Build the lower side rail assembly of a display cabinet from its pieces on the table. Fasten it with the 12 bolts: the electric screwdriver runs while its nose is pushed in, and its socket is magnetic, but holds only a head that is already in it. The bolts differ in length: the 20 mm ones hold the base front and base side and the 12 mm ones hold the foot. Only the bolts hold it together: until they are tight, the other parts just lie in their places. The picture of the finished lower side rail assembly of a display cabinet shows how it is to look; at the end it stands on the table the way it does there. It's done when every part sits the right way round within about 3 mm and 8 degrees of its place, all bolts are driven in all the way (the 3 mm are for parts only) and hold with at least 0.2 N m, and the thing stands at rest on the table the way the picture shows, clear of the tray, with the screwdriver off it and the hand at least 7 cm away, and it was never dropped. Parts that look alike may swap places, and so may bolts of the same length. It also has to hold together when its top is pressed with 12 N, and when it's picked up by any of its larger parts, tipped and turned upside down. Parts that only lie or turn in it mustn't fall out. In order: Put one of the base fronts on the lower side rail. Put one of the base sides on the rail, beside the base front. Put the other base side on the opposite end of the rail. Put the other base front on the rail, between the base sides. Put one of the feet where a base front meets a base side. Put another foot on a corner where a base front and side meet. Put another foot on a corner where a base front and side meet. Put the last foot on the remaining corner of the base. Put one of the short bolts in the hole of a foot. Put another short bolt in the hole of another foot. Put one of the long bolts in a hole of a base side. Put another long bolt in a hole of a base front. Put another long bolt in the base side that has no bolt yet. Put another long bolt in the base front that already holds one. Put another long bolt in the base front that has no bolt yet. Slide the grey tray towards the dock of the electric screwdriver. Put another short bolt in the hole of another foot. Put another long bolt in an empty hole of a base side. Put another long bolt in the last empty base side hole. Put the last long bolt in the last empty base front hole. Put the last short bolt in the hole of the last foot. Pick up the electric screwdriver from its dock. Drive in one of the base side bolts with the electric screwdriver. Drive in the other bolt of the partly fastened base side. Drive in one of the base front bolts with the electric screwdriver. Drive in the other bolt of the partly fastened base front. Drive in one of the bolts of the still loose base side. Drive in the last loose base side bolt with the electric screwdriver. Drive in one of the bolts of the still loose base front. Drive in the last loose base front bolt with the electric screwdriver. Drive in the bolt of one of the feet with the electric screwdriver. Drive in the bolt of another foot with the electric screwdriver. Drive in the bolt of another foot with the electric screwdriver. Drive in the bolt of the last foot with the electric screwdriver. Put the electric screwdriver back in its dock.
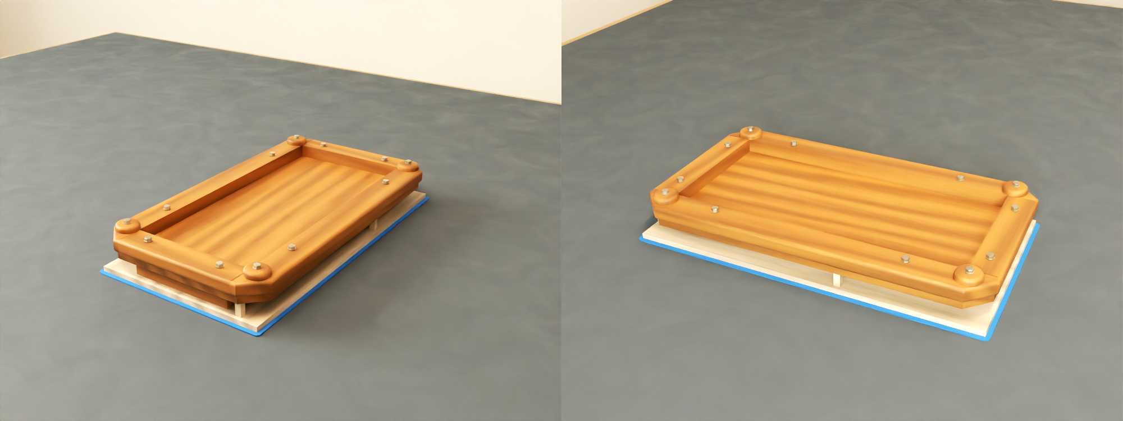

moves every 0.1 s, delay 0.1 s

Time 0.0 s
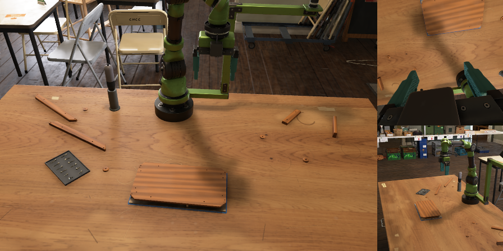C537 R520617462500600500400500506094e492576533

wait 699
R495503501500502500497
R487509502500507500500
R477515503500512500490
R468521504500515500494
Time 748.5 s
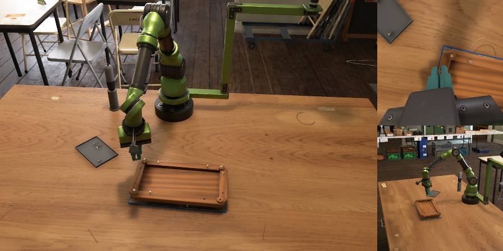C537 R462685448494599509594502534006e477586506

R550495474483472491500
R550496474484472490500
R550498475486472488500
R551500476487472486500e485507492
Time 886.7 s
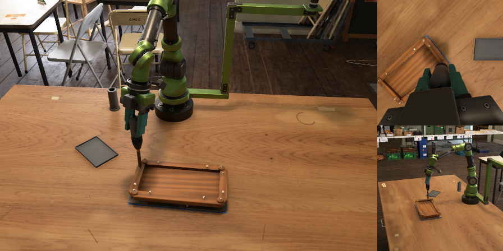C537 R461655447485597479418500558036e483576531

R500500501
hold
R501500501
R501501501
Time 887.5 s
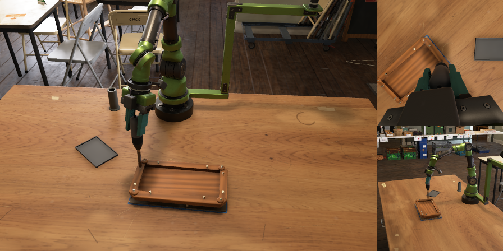C537 R461656447485597479418500557036e483576532

R500504502
R500504502
hold
R500504501
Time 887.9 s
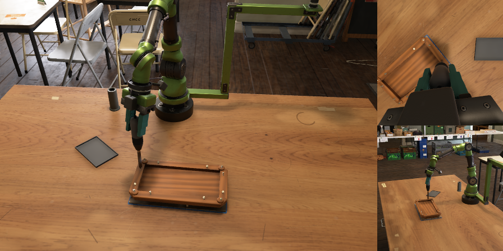C537 R461657447485596478418500557036e483576532

hold
hold
hold
R500504501
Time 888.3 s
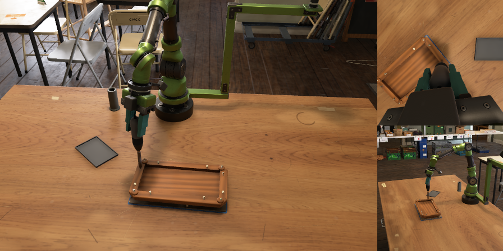C537 R461657447485597478418500557036e483576532

hold
hold
hold
hold
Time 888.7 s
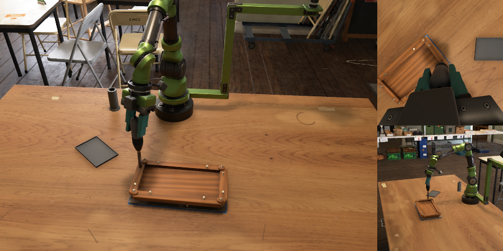C537 R461657447485597478418500557036e483576531

R500504502
hold
R500504501
hold
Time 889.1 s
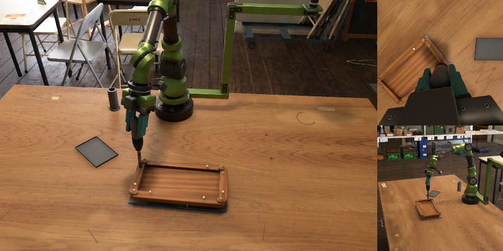C537 R461657447485596478418500557036e483576532

hold
hold
hold
hold
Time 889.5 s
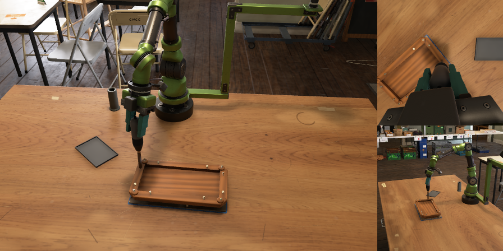C537 R461657447485597478418500557036e483576531

hold
R500504501
hold
hold
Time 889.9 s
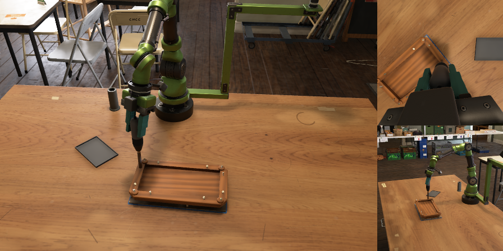C537 R461658447485597478418500557036e483576531

hold
R500504502
hold
hold
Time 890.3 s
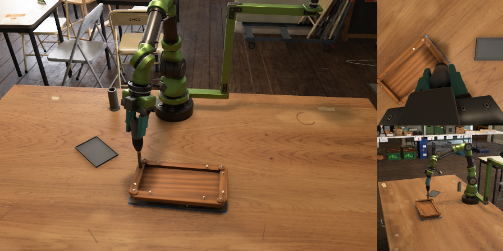C537 R461658447485596478418500557036e483576531

R500504501
hold
hold
hold
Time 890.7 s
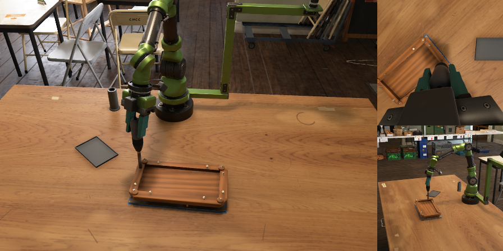C537 R461658447485596478418500557036e483576531

hold
hold
hold
hold
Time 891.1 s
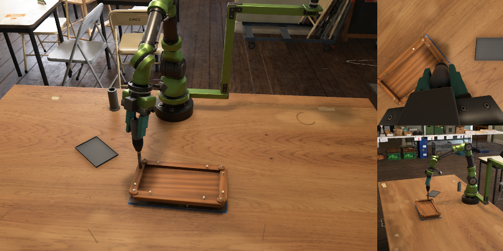C537 R461658447485596478418500557036e483576531

R500504501
hold
hold
hold
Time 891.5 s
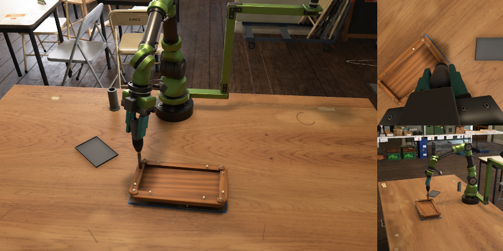C537 R461658447485597478418500557036e483576531

R500504501
R501504501501500500490
R501504501501501500490
R500503501501501499490
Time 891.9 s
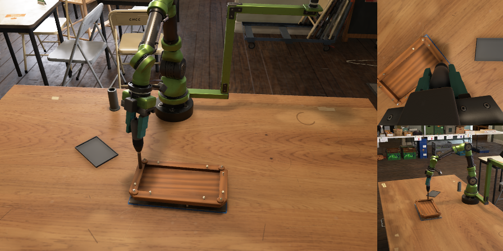C537 R461658447485596478418500557035e483576531

hold
R501504501
R501504501501500500500
hold
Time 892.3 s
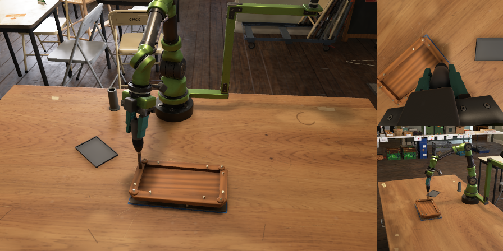C537 R461658447485596478418500557035e483576531

hold
hold
hold
hold
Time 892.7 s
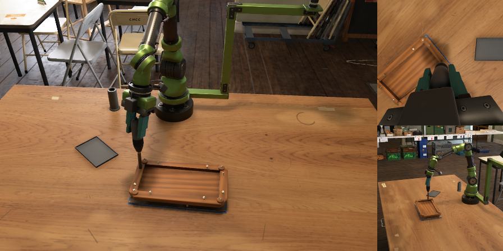C537 R461658447485596478418500557035e483576531

hold
hold
hold
hold
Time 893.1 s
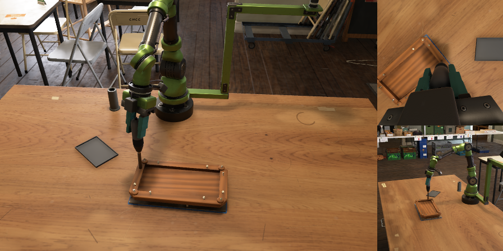C537 R461658447485596478418500557035e483576531

hold
hold
hold
hold
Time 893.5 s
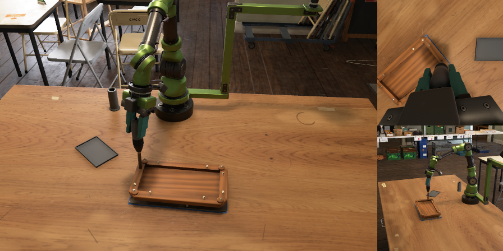C537 R461658447485596478418500557035e483576531

hold
hold
hold
hold
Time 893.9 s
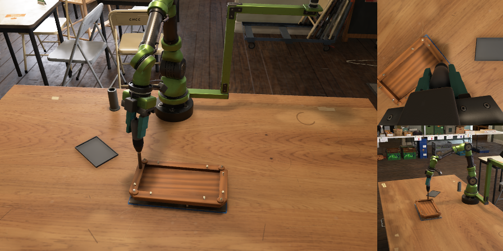C537 R461658447485596478418500557035e483576531

hold
hold
hold
hold
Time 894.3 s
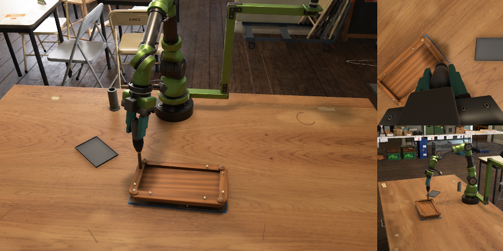C537 R461658447485596478418500557035e483576531

hold
hold
hold
hold
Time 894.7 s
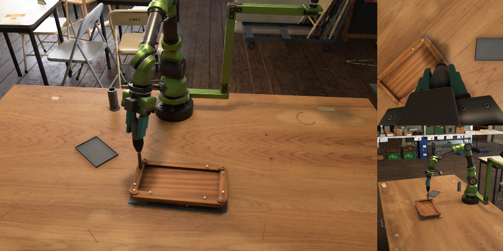C537 R461658447485596478418500557035e483576531

hold
hold
hold
hold
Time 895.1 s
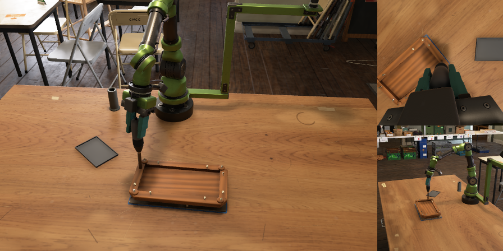C537 R461658447485596478418500557035e483576531

hold
hold
hold
hold
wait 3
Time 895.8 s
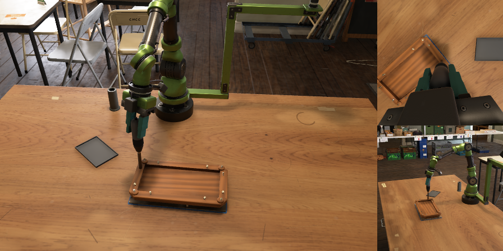C537 R461658447485596478418500557035e483576531

hold
hold
hold
hold
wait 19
